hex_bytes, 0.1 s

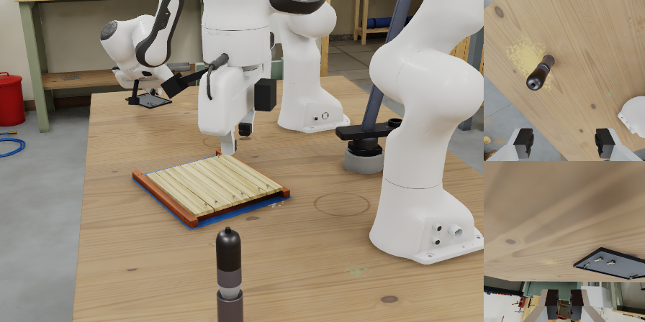R -294 552 1855, 36 81 47, -88 13 45, 11. L -11 296 771, 0 100 0, 31 0 95, 60. Camera 625, -1 40 92, 100 2 0

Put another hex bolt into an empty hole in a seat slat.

7A78DA87681276A89ADC97FE7FF8008008007FF414
